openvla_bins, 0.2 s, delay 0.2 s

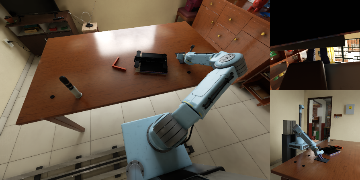R 460 -309 947, 16 -35 92, -98 -17 11, 11. Base. Camera 649, 0 -54 -84

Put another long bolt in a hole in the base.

128 128 128 128 128 128 3 128 128 128
